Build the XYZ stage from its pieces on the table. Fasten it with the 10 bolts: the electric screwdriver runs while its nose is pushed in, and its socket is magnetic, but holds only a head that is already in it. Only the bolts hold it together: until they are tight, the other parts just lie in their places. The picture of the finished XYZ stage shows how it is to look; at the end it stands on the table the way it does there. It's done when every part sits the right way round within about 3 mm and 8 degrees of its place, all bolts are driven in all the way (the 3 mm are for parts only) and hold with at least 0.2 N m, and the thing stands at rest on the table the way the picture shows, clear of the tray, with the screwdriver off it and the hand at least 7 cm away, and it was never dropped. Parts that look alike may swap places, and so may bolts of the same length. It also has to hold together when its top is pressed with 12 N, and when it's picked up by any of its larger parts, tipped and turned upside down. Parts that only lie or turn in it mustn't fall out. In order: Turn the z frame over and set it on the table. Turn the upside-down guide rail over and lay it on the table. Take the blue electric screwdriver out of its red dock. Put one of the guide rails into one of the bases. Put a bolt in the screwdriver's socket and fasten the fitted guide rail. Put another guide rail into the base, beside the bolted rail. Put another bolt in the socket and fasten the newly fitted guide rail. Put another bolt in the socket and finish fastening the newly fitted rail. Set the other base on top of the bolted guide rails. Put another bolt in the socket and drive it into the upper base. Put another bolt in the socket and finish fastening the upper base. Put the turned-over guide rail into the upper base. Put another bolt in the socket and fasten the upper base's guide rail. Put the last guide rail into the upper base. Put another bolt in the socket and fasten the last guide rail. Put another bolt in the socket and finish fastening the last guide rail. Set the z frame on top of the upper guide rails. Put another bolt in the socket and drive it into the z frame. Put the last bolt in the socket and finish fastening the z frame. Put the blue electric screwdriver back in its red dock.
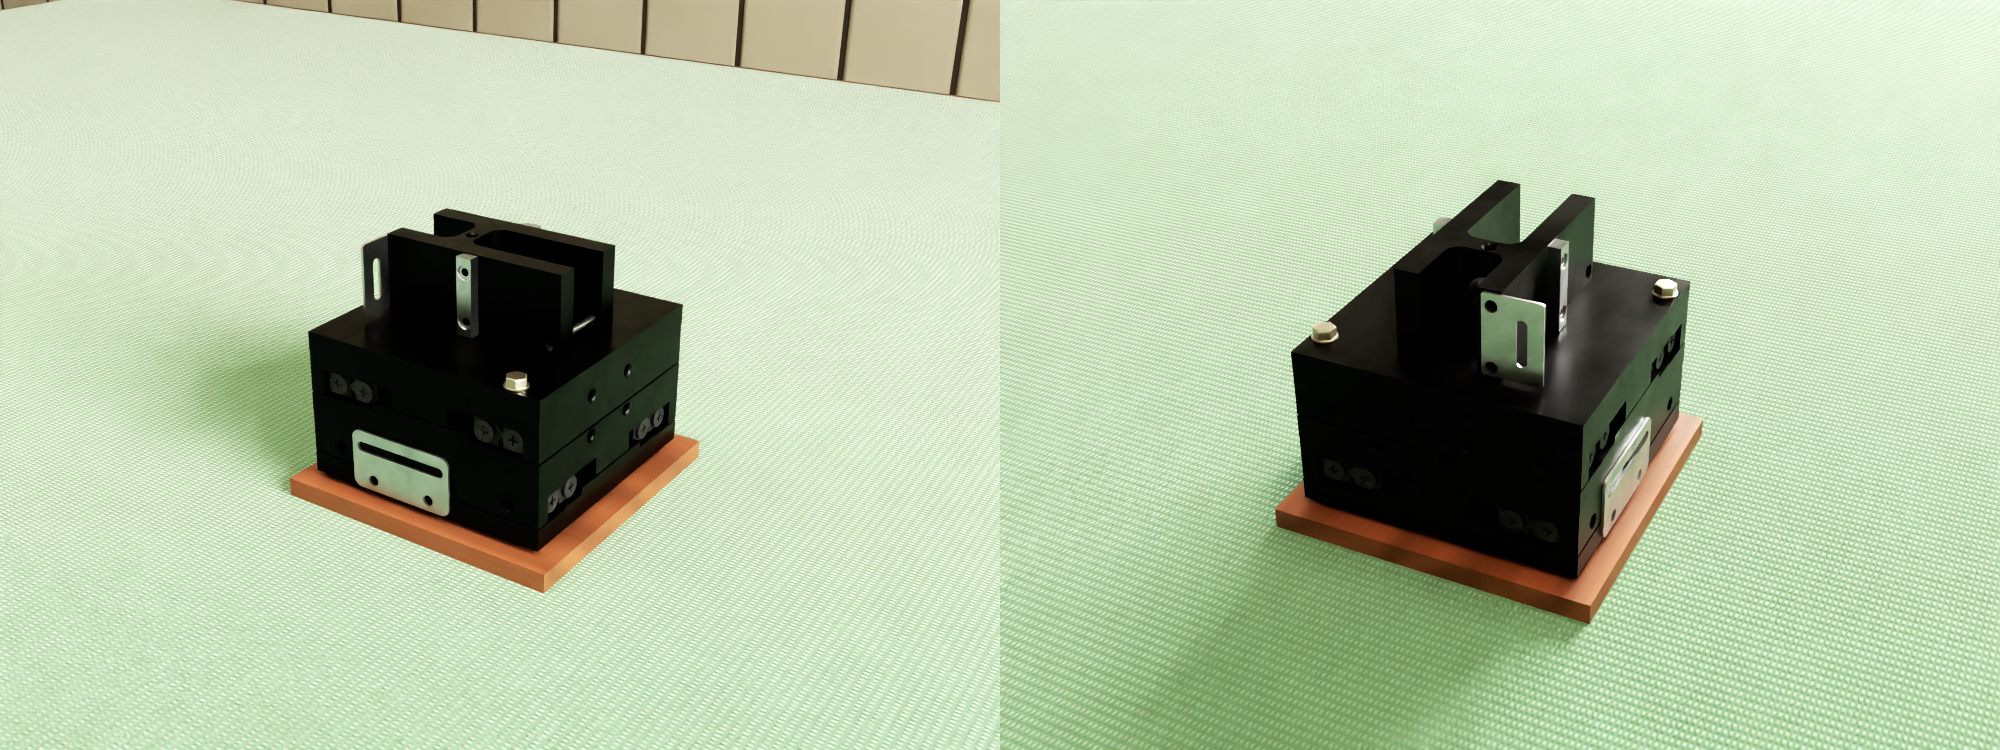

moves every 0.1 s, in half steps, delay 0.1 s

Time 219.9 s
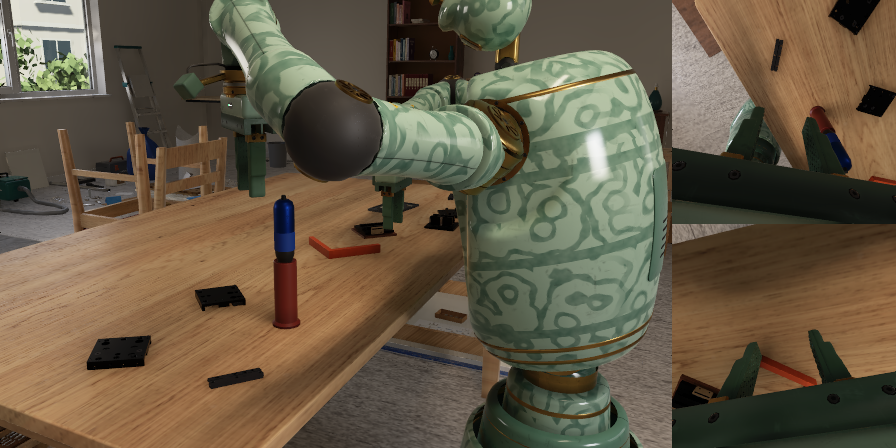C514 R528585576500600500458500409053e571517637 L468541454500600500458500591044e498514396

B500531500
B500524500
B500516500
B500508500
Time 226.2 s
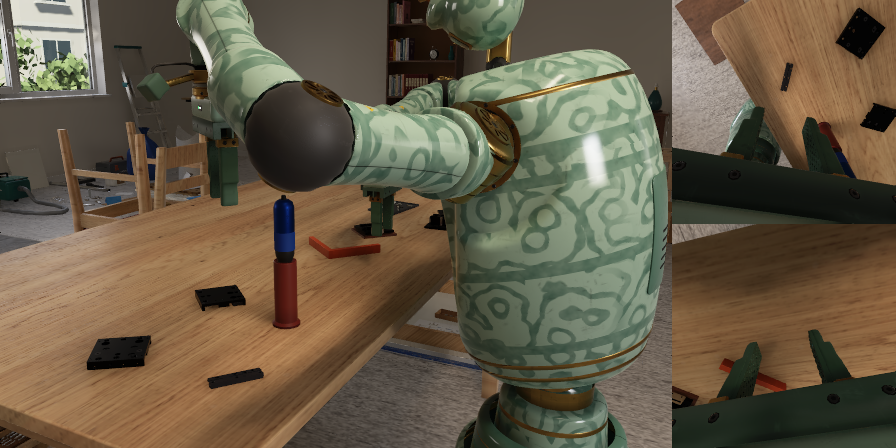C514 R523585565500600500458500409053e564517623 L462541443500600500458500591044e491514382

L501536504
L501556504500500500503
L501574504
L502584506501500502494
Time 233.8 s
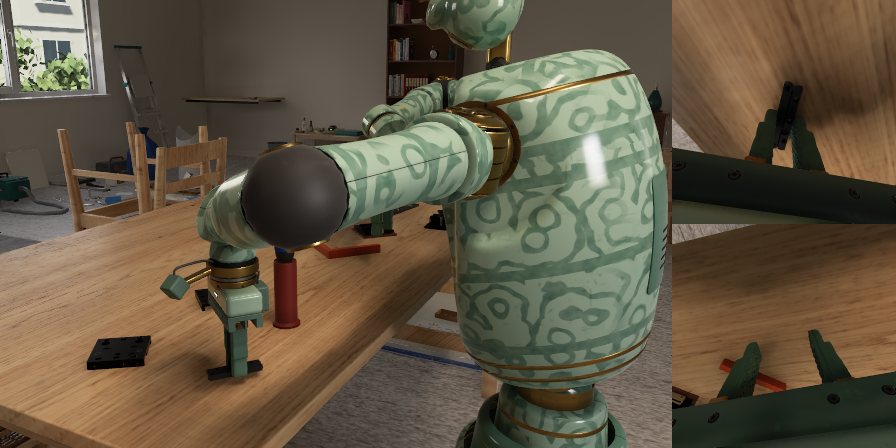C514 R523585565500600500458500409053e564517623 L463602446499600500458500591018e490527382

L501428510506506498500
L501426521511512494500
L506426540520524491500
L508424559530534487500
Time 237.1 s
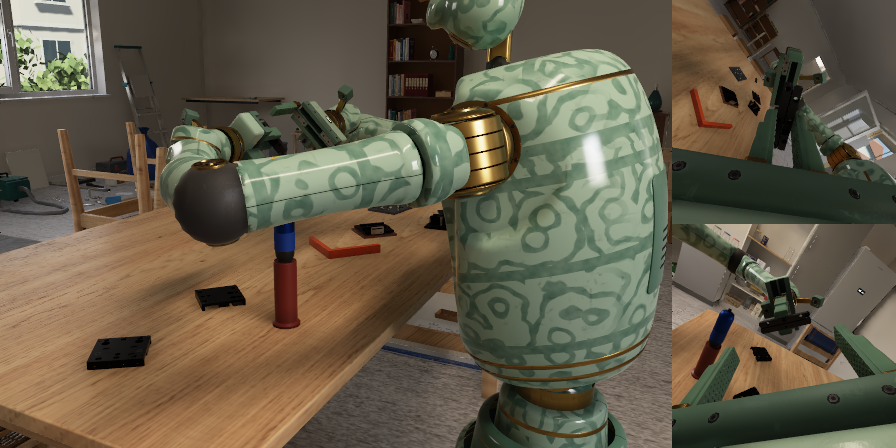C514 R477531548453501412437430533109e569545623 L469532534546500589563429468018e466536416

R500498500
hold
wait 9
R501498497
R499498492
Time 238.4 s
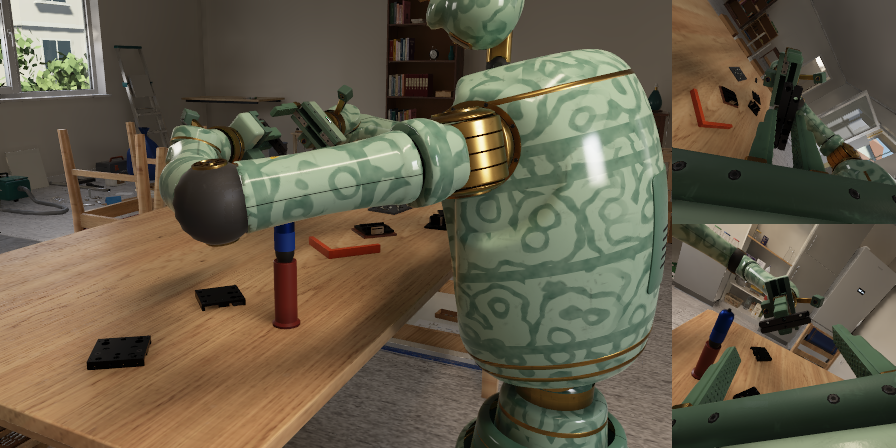C514 R477531548453501412437430533103e569545623 L469532534546500589563429468018e466536416

R495498485502502499500
R489496476502504499500
R486494467503504501500
R482496462504504499500
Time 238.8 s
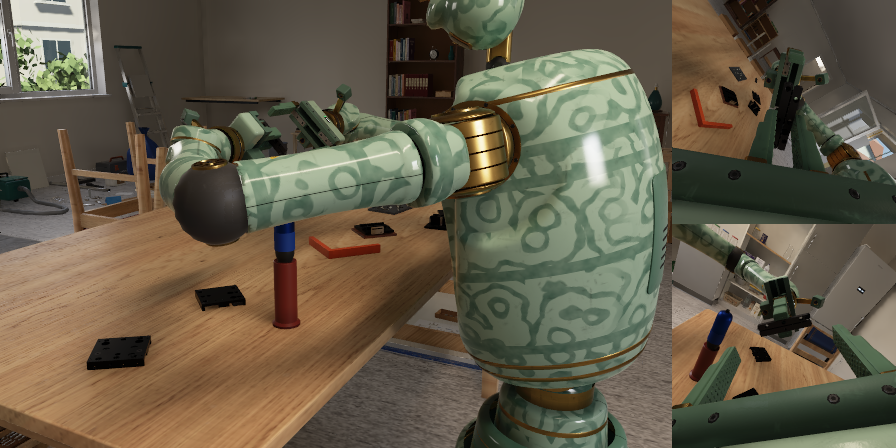C514 R476531545452501412437429533103e567544623 L469532534546500589563429468018e466536416

R482498462
R483500464502502499500
R484500467
R484500474
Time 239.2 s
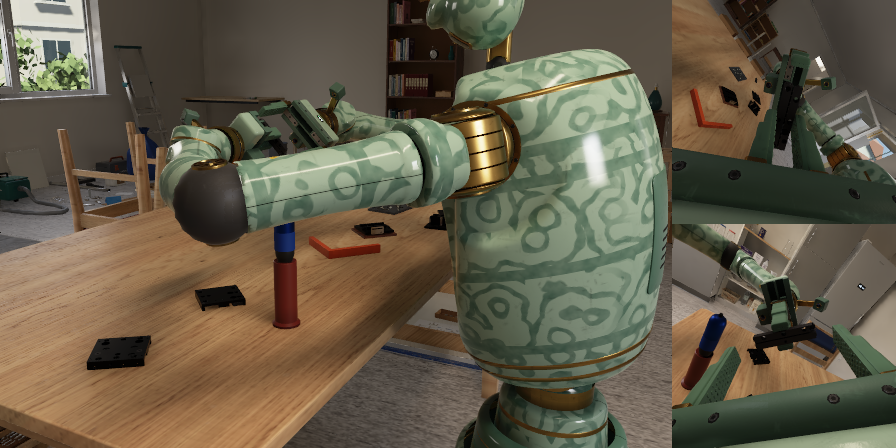C514 R472530538451503413437429533103e561542621 L469532534546500589563429468018e466536416

R488500479
R493500486
R497500492
Re498494501
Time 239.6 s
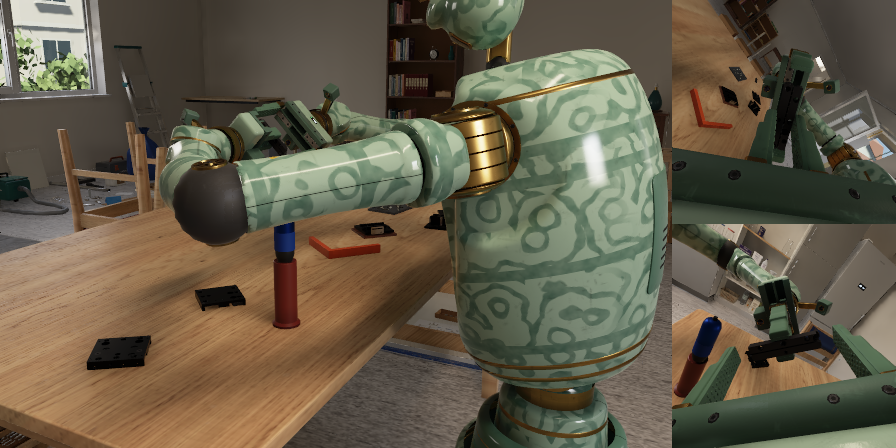C514 R469531533450503413438429533103e557542619 L469532534546500589563429468018e466536416

hold
hold
hold
R502498499500500500460
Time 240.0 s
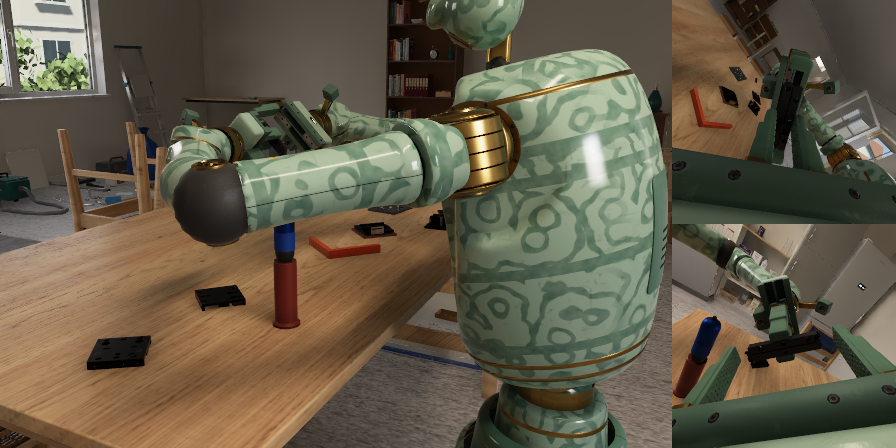C514 R469531533450503413438429533103e556541619 L469532534546500589563429468018e466536416

R502498499500500500460
R502500499500500500460
R502500499500500500490
R502500499500500500490
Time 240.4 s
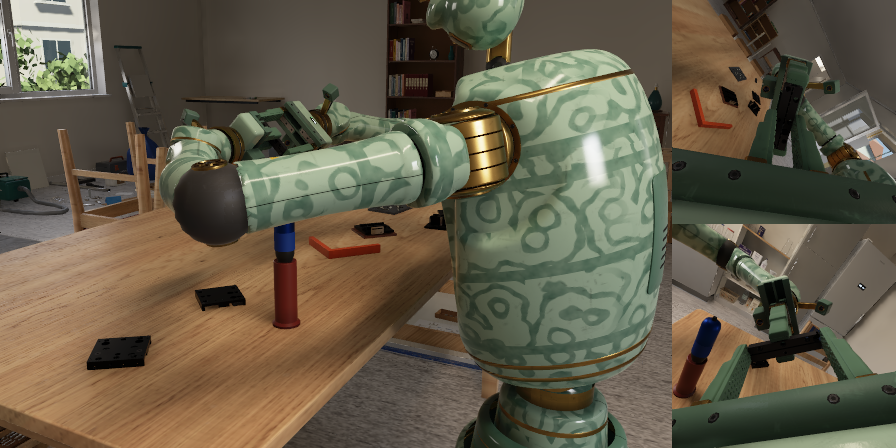C514 R469531533450503413438429533077e556541619 L469532534546500589563429468018e466536416

R502498499500500500490
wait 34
L500500500502500499522
hold
hold
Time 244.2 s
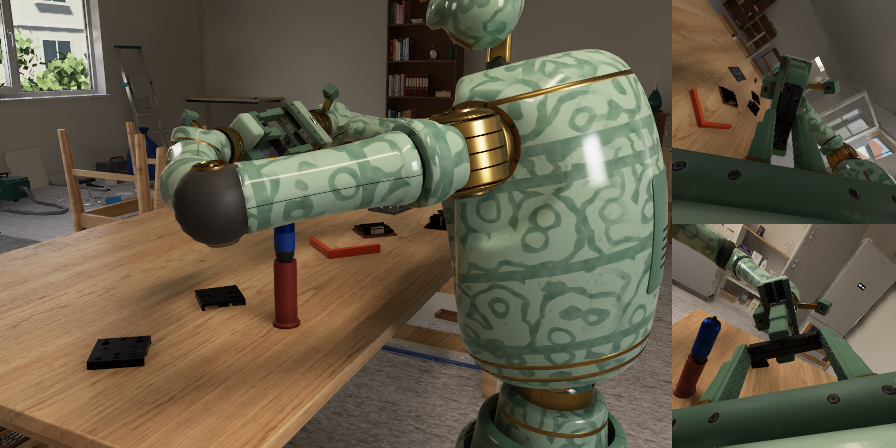C514 R469531533450503413438429533077e556541619 L469532534546499589563429467035e466536416

hold
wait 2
L501498497
L498498488
R503498501 L491500475499500503500
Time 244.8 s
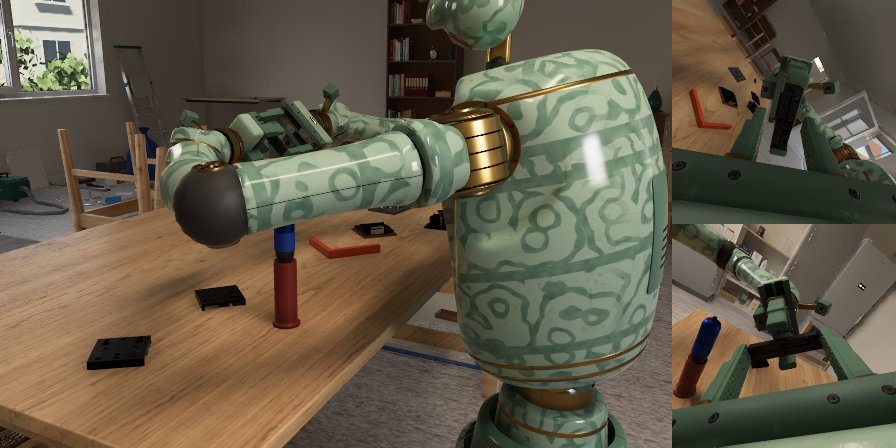C514 R469531533450503413438429533077e556541619 L469532533546499589562429467040e466536416

R507500508 L482500460
R512500515 L473498448498500501500
R521506529502500493500 L472502433487500500500
R532514542505500483500 L477508423475500500500
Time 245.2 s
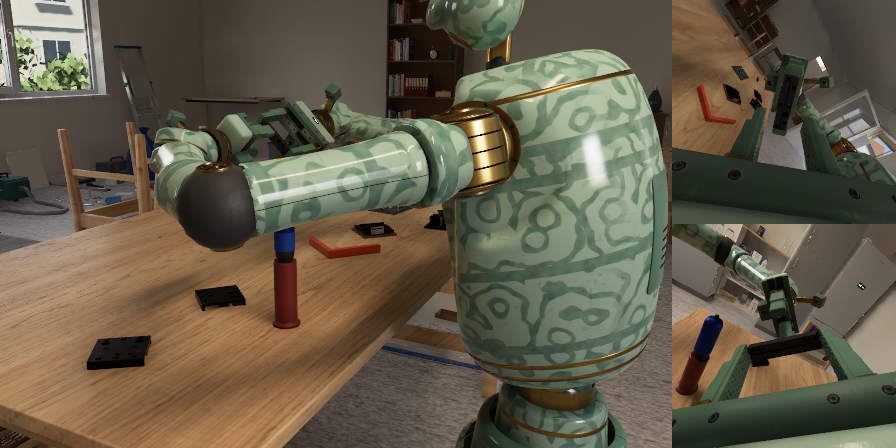C514 R470531535450504413437429533077e558541620 L464532524545501589563429469040e468535410

R548526553509502471500 L485512414454498501500
R560540557511504460500 L490516410435494502500
R568550561515506452500 L491516403420488503500
R569556563516508448500e571440522 L491516397413484505500
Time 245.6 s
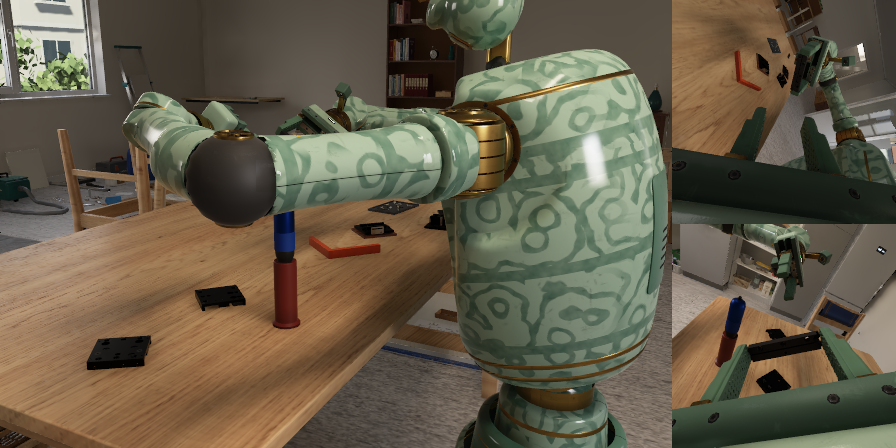C514 R481538547451520415423444531077e570535625 L461535506542533584564423498040e474526399

R569560565517512447500 L492516393410478508500
R569562569517516447500 L489516389408472511500
R569562569520518448500 L489514391410468515500e512448498
R569562569520520448500e556474503 L489510389412464520500
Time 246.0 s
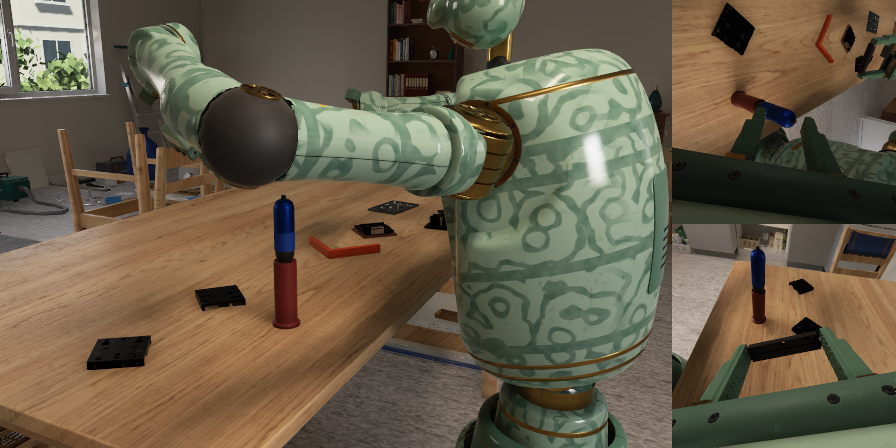C514 R495550560456547424411471534077e585525629 L459538484527579555563443553040e479515394

R571558570521524450500 L491506397421466523500e508452506
R570560571521526450500 L490508412434468523500
R570552571522528454500 L492498435452476519500
R575556569525530455500 L497502455467484514500
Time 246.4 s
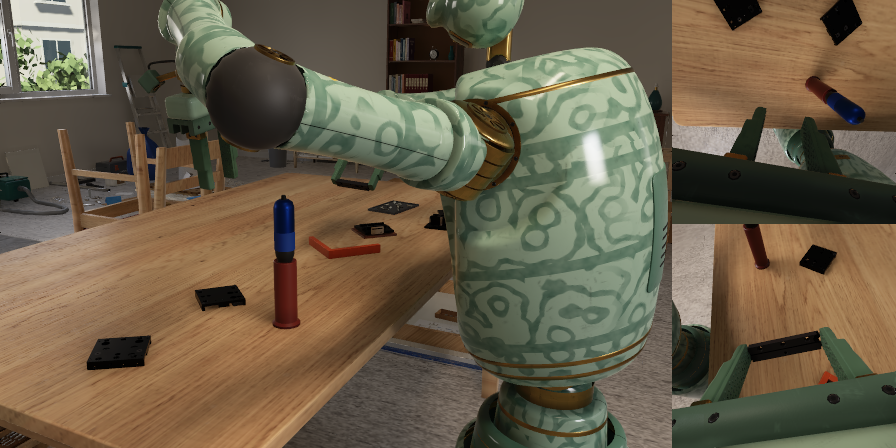C514 R509563575465571439412497547077e597520629 L457540464504599512551487585040e481507394

R573556570525532457500 L498500475482492509500
R573556570526532459500 L499500492491498503500
R575556569527534461500
R576554571529536462500
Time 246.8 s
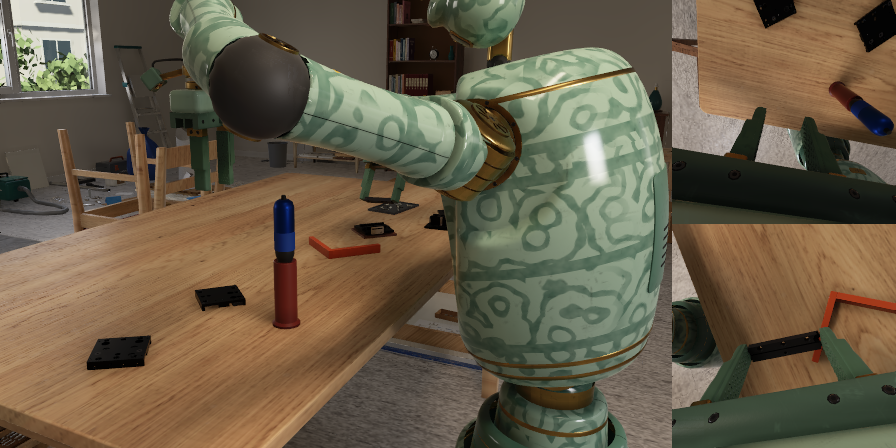C514 R524574589476589460427511567077e607521628 L456540460500600501546499589040e481504394

R574552572530538466500
R571552570532538470500
R566552568531536474500
R557550560528532477500
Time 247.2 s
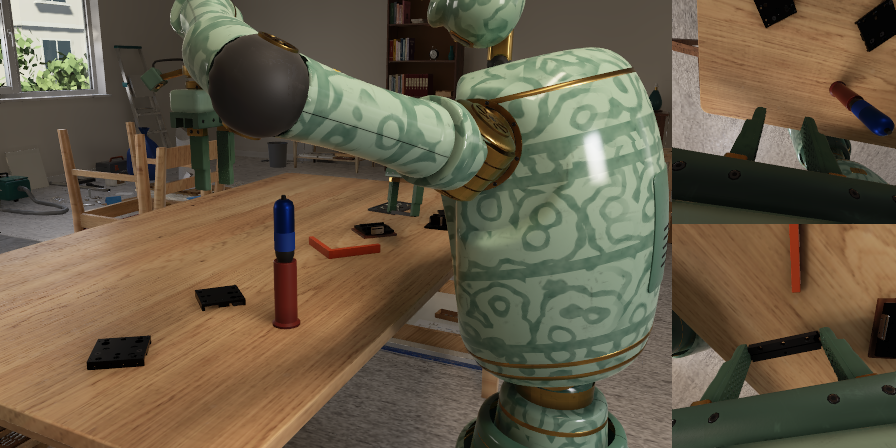C514 R539585604490598484450509586077e615524627 L456540460500600501547500588040e481504394

R544550546522524484500
R531552534515516488500
R517552519511510494500
R506546506
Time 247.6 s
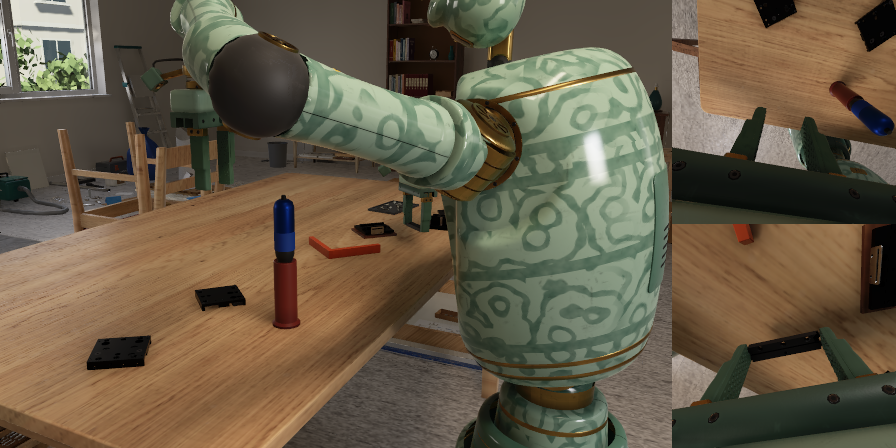C514 R547596613499600498465501594077e618526626 L456540460500600501547500588040e481504394

R501538502
R501530502
R500522500
R500514500
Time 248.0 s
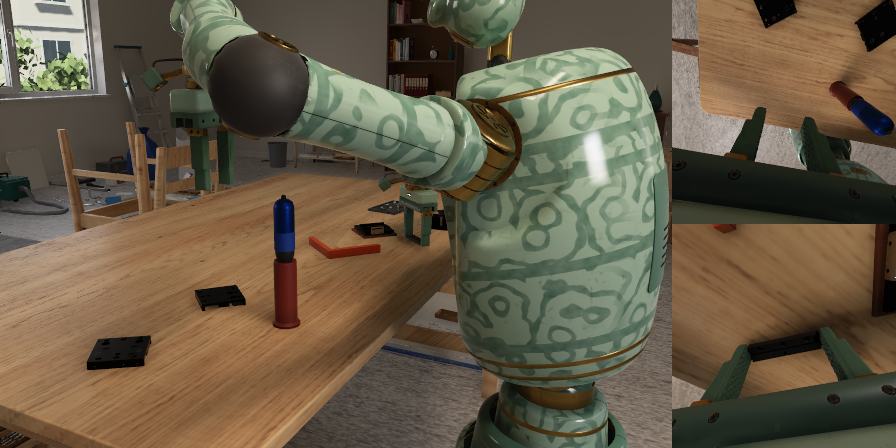C514 R548604614500600500466500594077e616527626 L456540460500600501547500588040e481504394

R502508499
R501504497
hold
R501502497499500498518
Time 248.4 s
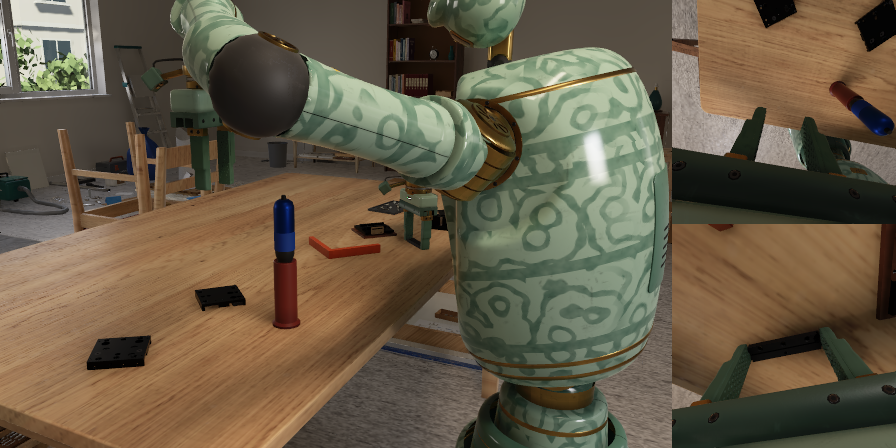C514 R548606614499600500466500594077e615527626 L456540460500600501547500588040e481504394

hold
hold
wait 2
R500496500
R500492500
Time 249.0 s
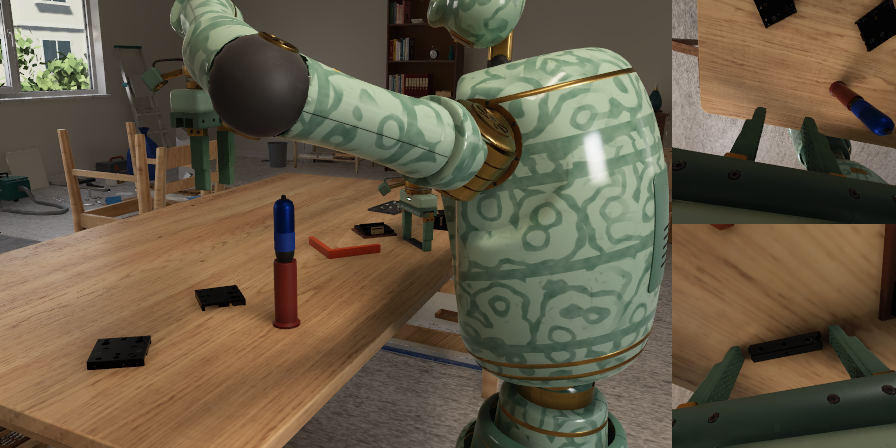C514 R548606613500600500466500594095e615527626 L456540460500600501547500588040e481504394

R500484500
R502472499
R501458497
R501448497
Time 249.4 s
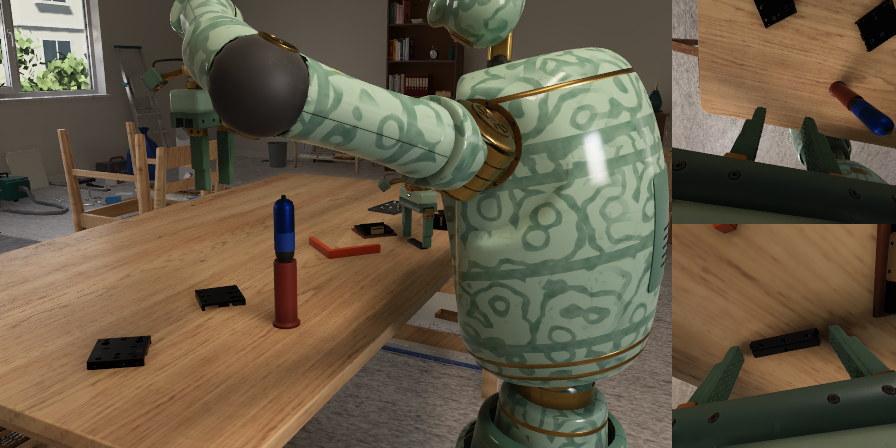C514 R548603613500600500466500594095e616527626 L456540460500600501547500588040e481504394

R500442500
R500442500
R500452500
R503468501
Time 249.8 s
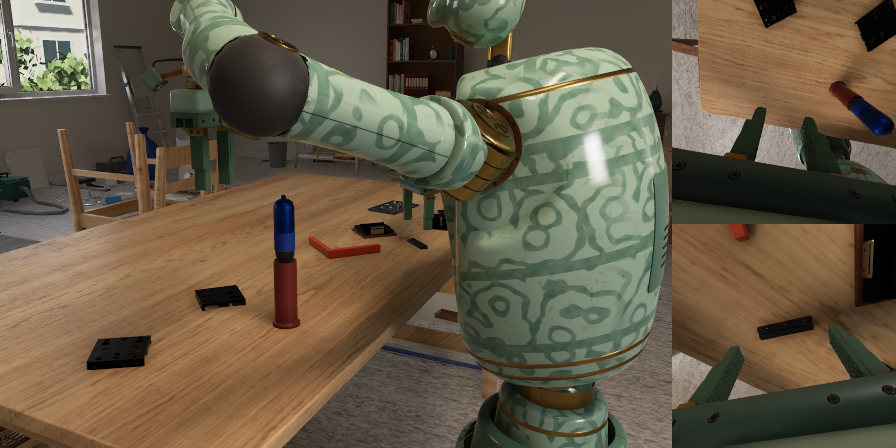C514 R548592613500600500466500594095e618526625 L456540460500600501547500588040e481504394

R503484501
hold
hold
hold
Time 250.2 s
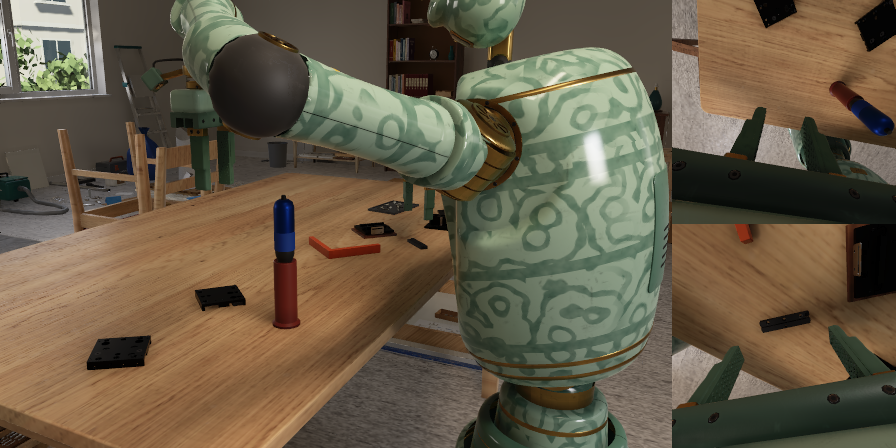C514 R548587613500600500466500594095e619525625 L456540460500600501547500588040e481504394

hold
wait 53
L503500503500502500505
L508500510500510500500
L517500524500520500504
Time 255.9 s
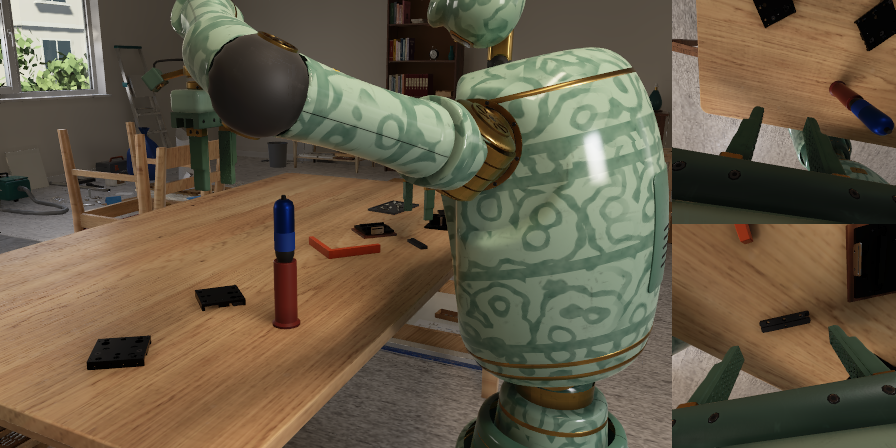C514 R548587613500600500466500594095e619525625 L457540460500600500548500588045e481504394

L527498541500536500500
L538500561500550500509
L548502576500562500500
L553502585502570499509
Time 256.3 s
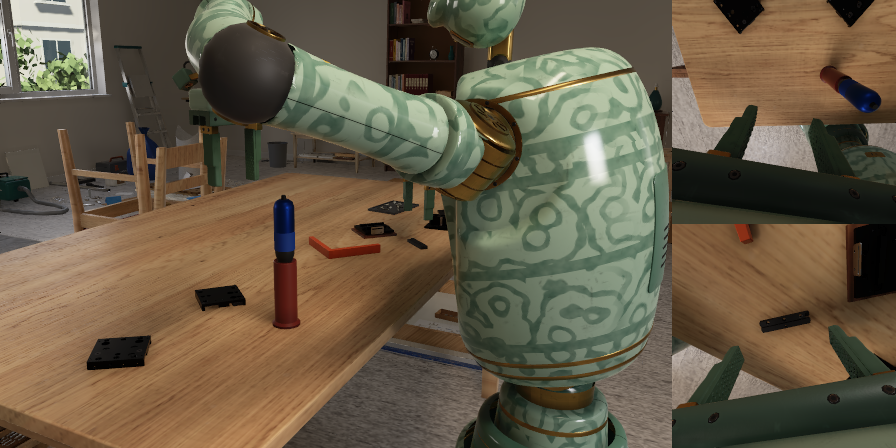C514 R548587613500600500466500594095e619525625 L463540470500600500571500570058e478501400

L556500586502574499500
L554498581502570499506
L549500572502562499500
L538500561502550499500
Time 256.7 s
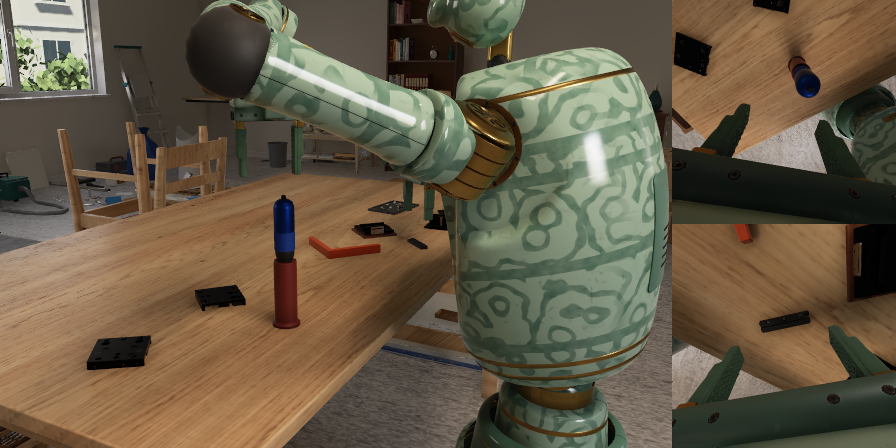C514 R548587613500600500466500594095e619525625 L474540488500600500596500527073e472496415

L527498541502534499500
L517498524502520499500
L510498509
L503500503500502500505
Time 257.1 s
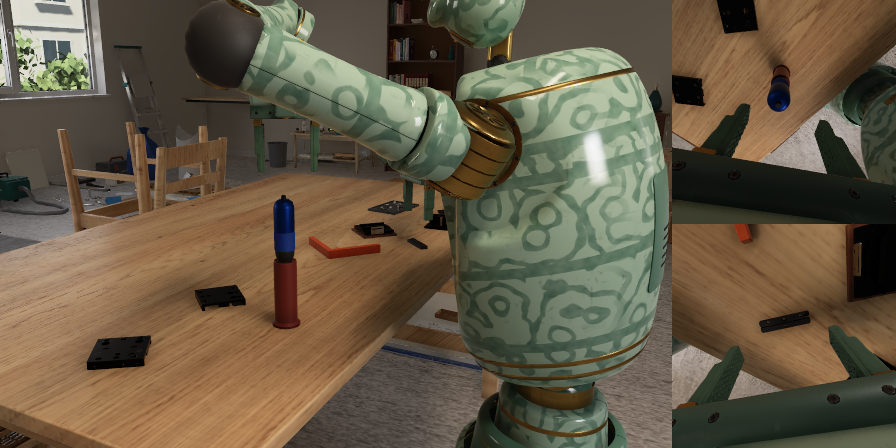C514 R548587613500600500466500594095e619525625 L479541496500600500600500505073e469494424

hold
L500500500500500500497
hold
hold
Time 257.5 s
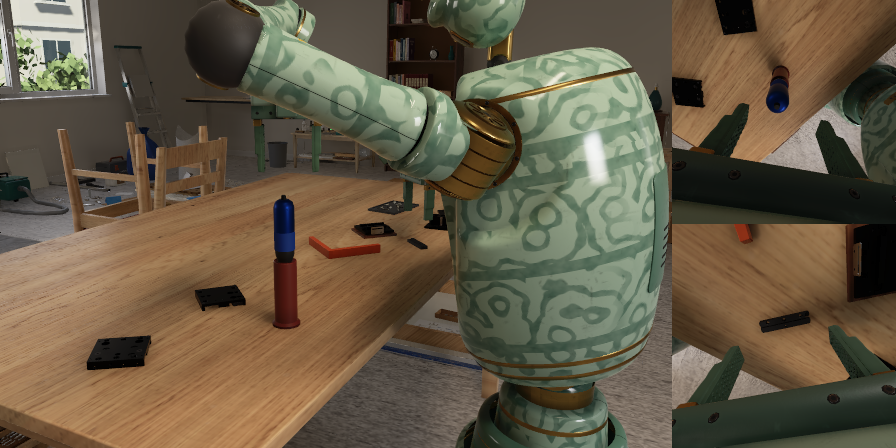C514 R548587613500600500466500594095e619525625 L479541496500600500600500504075e469494425

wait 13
L499502498
L497508497
L496520495
L494530496e497510492
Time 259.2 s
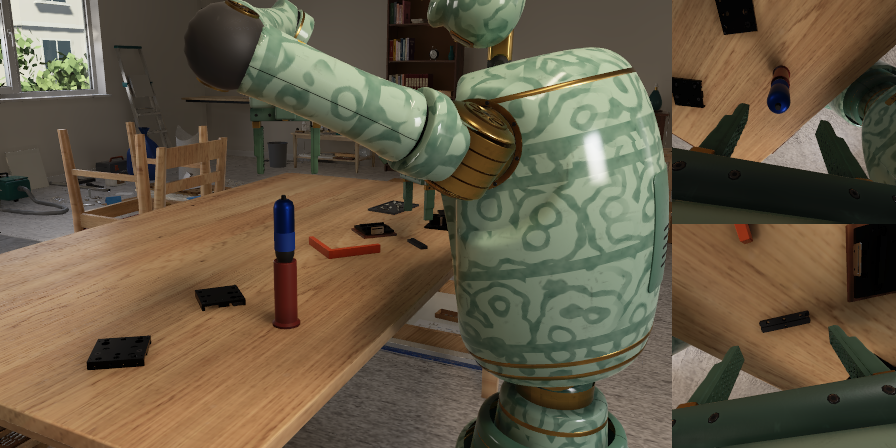C514 R548587613500600500466500594095e619525625 L478542496500600500600500504075e469494424

L495542498
L497554497
L499564498
L499568498
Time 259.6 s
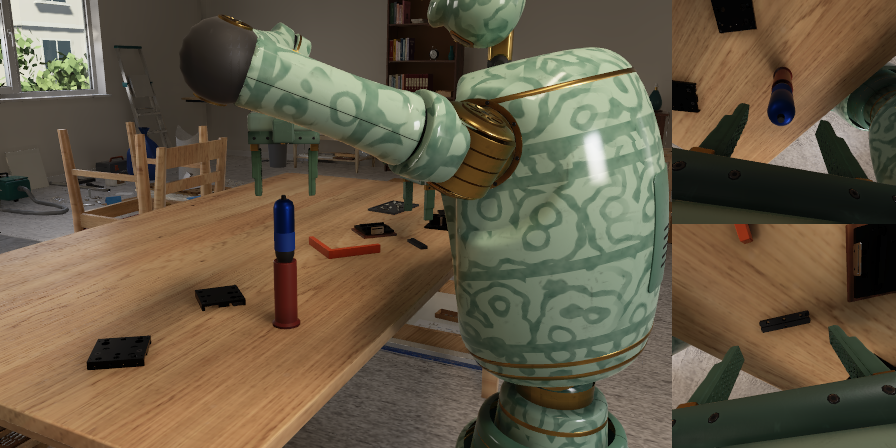C514 R548587613500600500466500594095e619525625 L477552495500600500600500504075e468498424

L499570498
L502564499
L502550499
L500534500
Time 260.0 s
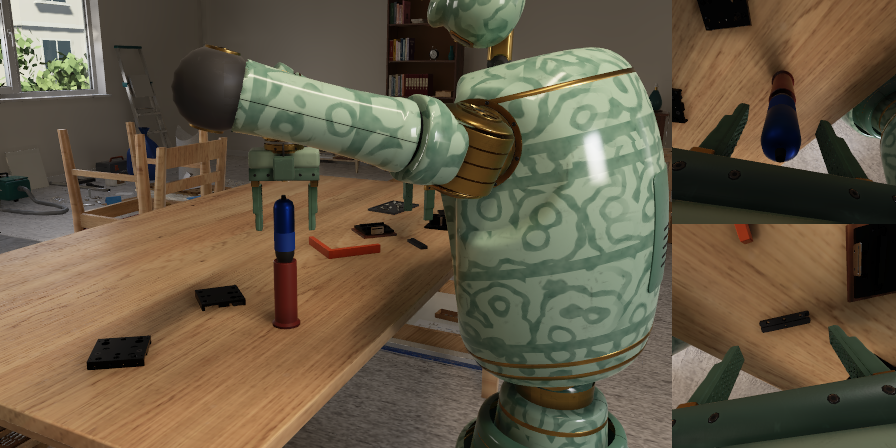C514 R548587613500600500466500594095e619525625 L477566495500600500600500504075e465506424

L500520500
L502510499
hold
L500500500
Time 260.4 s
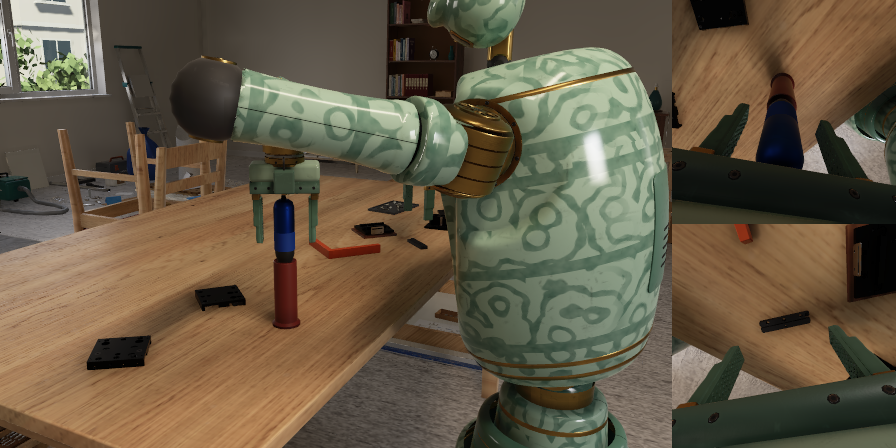C514 R548587613500600500466500594095e619525625 L477570495500600500600500504075e464508424

L500500500500500500460
L500500500500500500460
L500498500500500500460
L502498499500500500461
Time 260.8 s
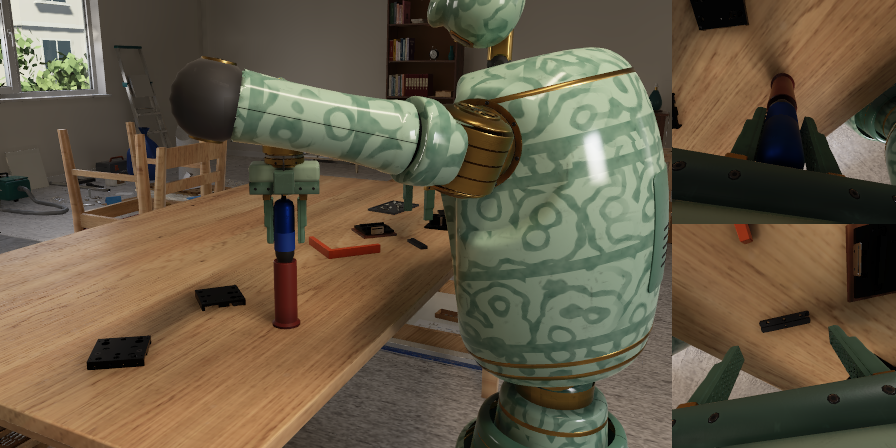C514 R548587613500600500466500594095e619525625 L477570495500600501600500504036e464509424

hold
hold
hold
hold
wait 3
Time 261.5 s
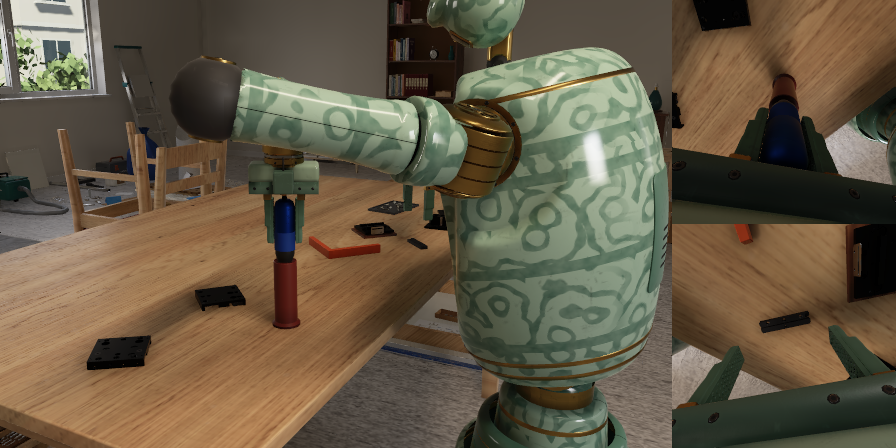C514 R548587613500600500466500594095e619525625 L477570495499600500600501504035e464508424

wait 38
L504496499
L504492499
L504482499
L504466499
L502446499
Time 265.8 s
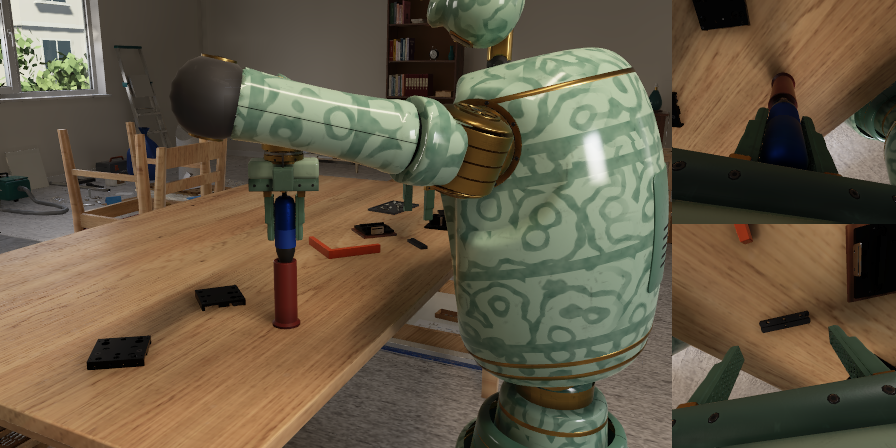C514 R548587613500600500466500594095e619525625 L477568495500600500600500504035e464508424

L502430499
L502418499
L503414501
L502410499
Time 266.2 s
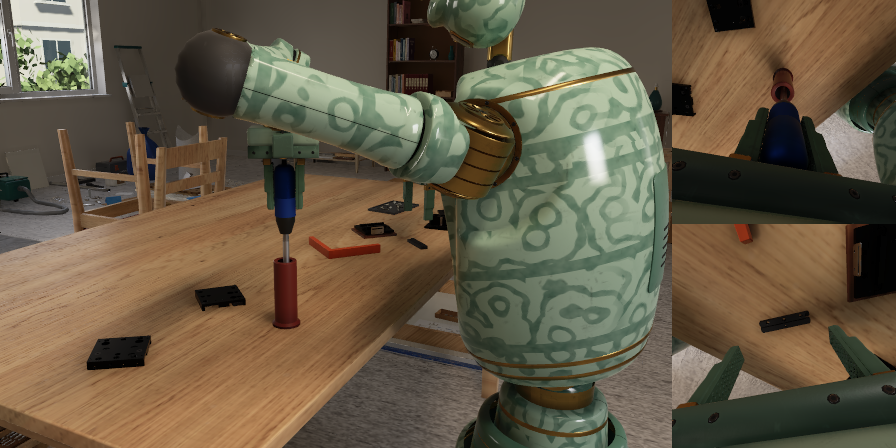C514 R548587613500600500466500594095e619525625 L477553495500600500600500504035e467501423

L499412498
L492418494500492500500
L483428489500480500500
L471446478500462500500
